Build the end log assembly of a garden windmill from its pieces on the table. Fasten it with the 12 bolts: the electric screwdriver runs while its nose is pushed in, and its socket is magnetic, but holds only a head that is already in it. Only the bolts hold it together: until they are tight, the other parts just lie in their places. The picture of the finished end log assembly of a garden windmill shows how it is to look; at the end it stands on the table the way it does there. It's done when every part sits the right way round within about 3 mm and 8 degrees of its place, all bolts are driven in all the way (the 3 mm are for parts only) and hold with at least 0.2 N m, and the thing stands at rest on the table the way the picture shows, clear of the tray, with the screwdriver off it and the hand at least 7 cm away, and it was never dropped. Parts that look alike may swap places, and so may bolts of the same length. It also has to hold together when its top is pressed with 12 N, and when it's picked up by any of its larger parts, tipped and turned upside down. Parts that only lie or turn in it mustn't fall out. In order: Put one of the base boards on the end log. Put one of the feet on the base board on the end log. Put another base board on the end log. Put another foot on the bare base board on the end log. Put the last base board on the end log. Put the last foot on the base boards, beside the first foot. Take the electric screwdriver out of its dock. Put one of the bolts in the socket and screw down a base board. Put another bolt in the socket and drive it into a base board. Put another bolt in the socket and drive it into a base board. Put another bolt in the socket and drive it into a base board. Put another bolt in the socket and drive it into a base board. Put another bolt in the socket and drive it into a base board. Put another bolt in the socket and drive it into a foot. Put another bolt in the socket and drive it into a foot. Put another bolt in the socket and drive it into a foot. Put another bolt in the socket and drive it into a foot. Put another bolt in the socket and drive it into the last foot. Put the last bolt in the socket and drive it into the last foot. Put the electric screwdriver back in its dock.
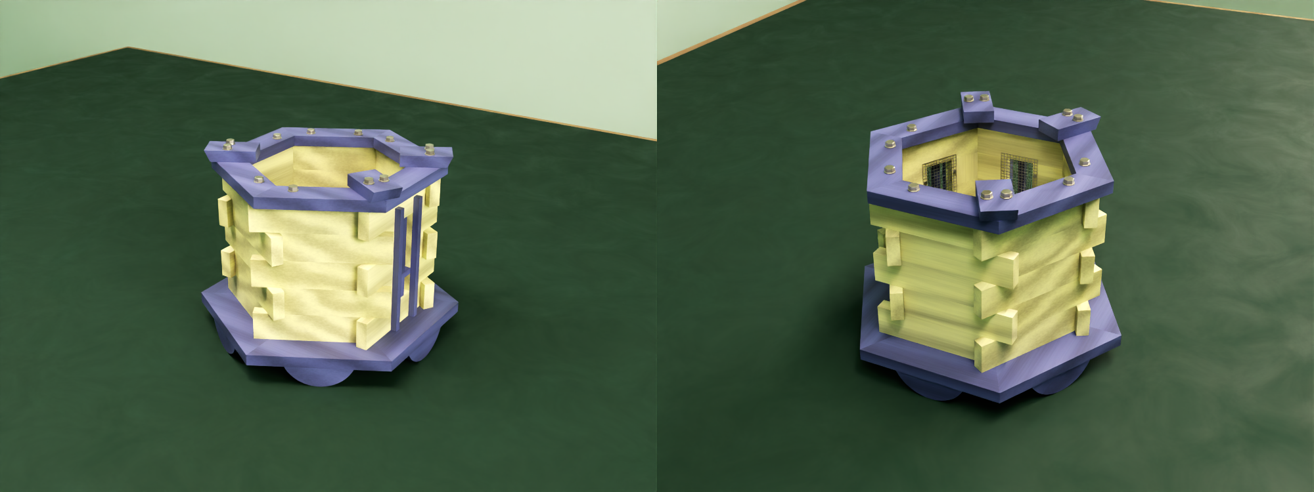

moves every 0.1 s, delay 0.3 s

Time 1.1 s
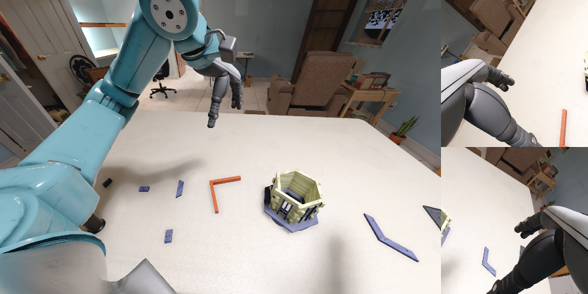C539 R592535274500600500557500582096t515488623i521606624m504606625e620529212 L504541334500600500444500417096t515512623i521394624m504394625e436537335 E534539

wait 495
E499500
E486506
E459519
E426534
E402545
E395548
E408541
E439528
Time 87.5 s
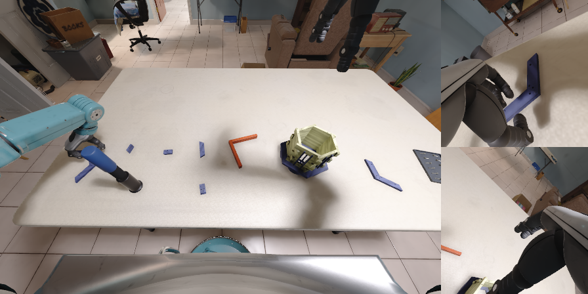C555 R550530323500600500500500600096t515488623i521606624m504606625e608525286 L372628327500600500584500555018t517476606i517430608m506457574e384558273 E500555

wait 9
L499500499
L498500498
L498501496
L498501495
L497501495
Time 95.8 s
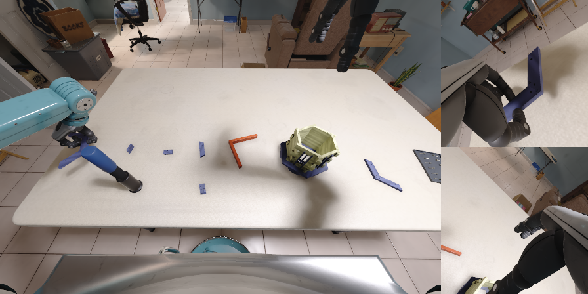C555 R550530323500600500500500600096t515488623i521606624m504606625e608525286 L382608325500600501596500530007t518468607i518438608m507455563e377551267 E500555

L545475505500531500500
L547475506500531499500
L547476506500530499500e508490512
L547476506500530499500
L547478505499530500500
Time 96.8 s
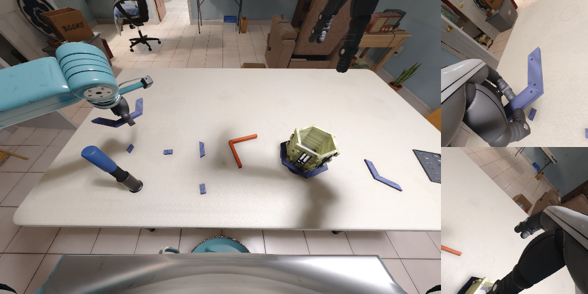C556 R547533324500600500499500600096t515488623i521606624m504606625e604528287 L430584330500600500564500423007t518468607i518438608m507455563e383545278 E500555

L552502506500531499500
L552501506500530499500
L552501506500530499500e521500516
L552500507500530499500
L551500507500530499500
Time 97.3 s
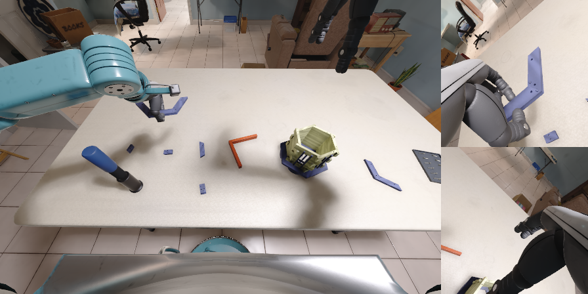C556 R547533324500600500499500600096t515488623i521606624m504606625e604528287 L458583333500600499512499401007t518468607i518438608m507455563e393545288 E500555

L551500506500530499500
L547500505501528499500
L541500505501524499500e523499511
L530500504500517499500
L519500502500511499500
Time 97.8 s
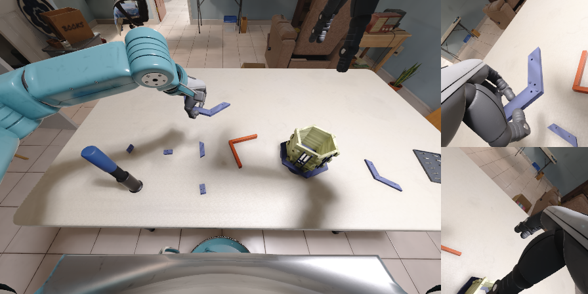C556 R547533323500600500499500600096t515488623i521606624m504606625e604527287 L485582336500600499458499409007t518468607i518438608m507455563e406545296 E500555

L510500501
hold
L500500500500500500500i501505498
hold
hold
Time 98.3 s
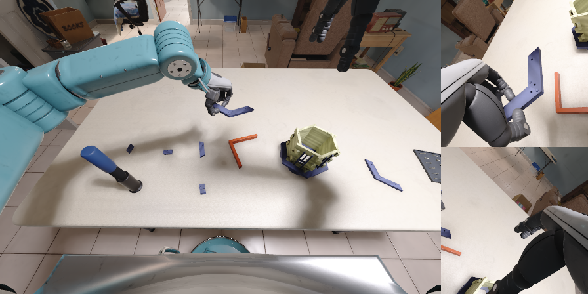C555 R550530323500600500500500600096t515488623i521606624m504606625e607525286 L500580338500600500438500422007t518468607i518438608m507455563e415542299 E500555

B500499500
B498494500
B495484500
B492472500
B489462500
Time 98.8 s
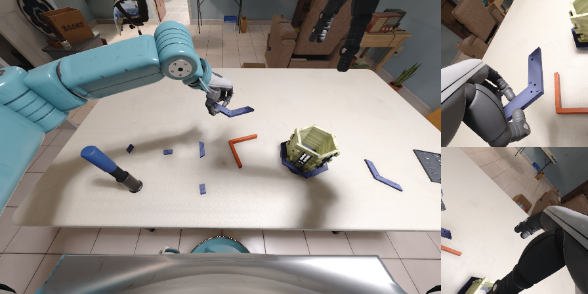C555 R551530323500600500500500600096t515488623i521606624m504606625e608525286 L501580338500600500438500422007t518468607i518438608m507455563e416542298 E500555

L502500500 B487454500
B485447500
B484442500
B483440500
B483439501
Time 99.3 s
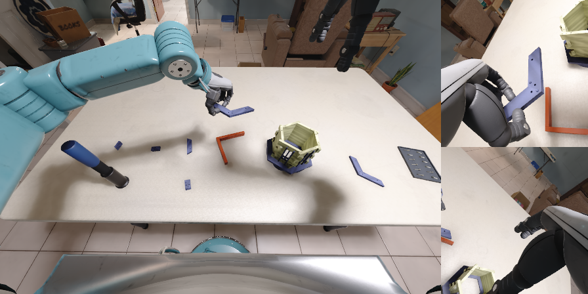C555 R556529324500600500500500600096t515488623i521606624m504606625e617524286 L506579339501600500438500422007t518468607i518438608m507455563e425541298 E500555

B483440501
B483443500
B485448500
B487455500
B490463500
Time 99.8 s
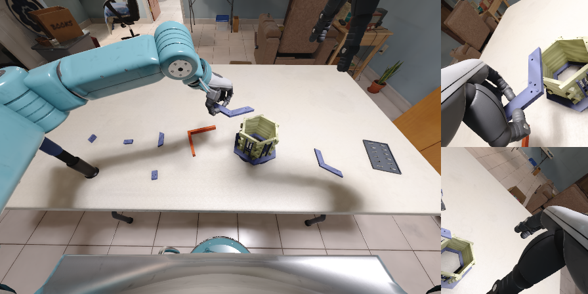C555 R556528323500600500500500600096t515488623i521606624m504606625e616523285 L506578338500600500438500422007t518468607i518438608m507455563e425540298 E500555

B492473500
B495483500
hold
hold
hold
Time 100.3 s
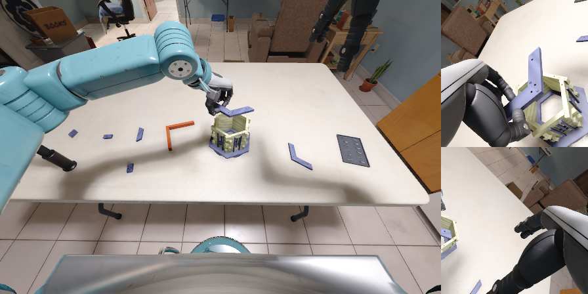C555 R554528326500600500501500600096t515488623i521606624m504606625e611523289 L504578341500600500437500422007t518468607i518438608m507455563e419540302 E500555

hold
hold
hold
hold
hold
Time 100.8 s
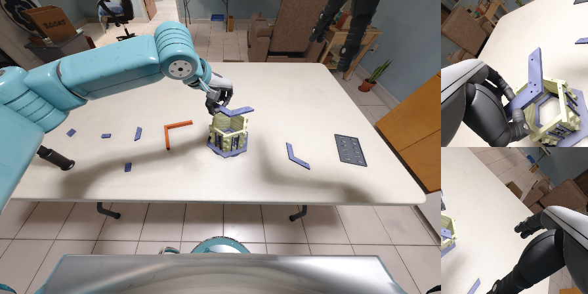C555 R553527325500600500500500600096t515488623i521606624m504606625e610523288 L503577340500600500438500422007t518468607i518438608m507455563e418540300 E500555

hold
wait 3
L500502500
L500506500
L499514499
L498522499
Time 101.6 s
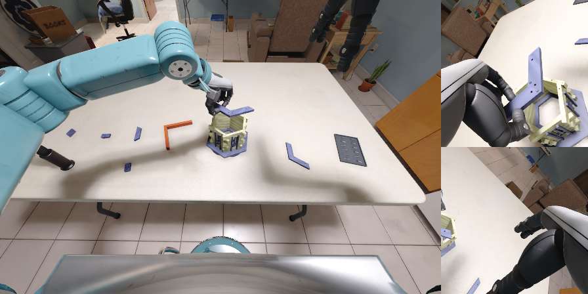C555 R552528325500600500500500600096t515488623i521606624m504606625e609523288 L502577340500600500438500422007t518468607i518438608m507455563e417540300 E500555

L497528499
L497531499
L498529500
L499523501
L499516501
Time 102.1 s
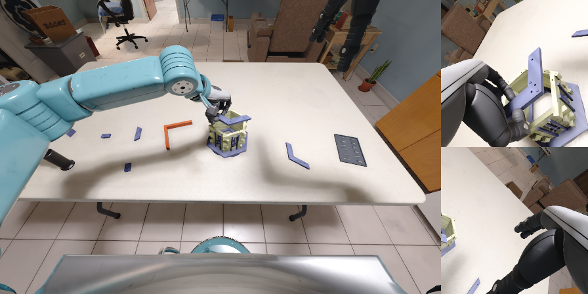C555 R552528325500600500500500600096t515488623i521606624m504606625e609523288 L501588340500600500438500422007t518468607i518438608m507455563e416545299 E500555

L500510500
L500505500
L500502500500501499500
hold
L500500500500500500500
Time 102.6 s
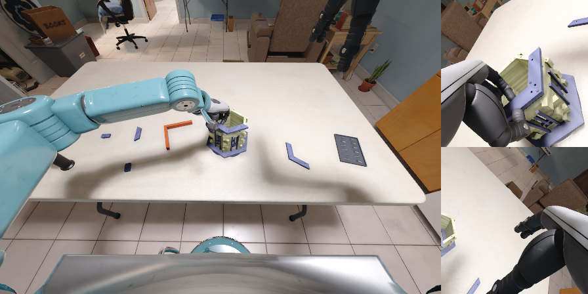C555 R552528325500600500500500600096t515488623i521606624m504606625e609523288 L501597340500600500438500422007t518468607i518438608m507455563e416551298 E500555

hold
hold
hold
hold
hold
